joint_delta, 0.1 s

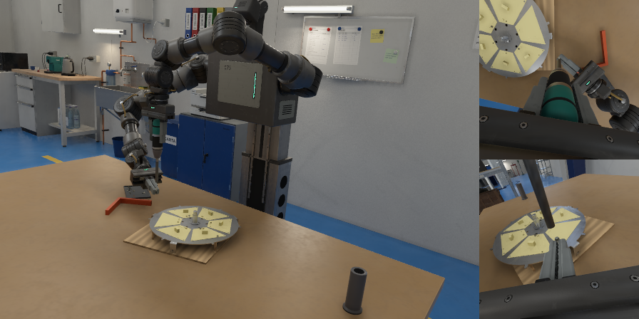R joints 50 40 -102 95 13 12 -127, 499 -62 858, 33 91 -24, 94 -34 0, 2. L joints 113 -10 -114 84 -64 26 10, 500 -52 1052, 0 0 -100, 9 -100 0, 36. Torso joints 790. Base. Camera 1362 953 1353, -77 -58 -26, -61 79 7

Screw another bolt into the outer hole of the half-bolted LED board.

R500501500501500499499498 L501501502501498500505464 B500500500
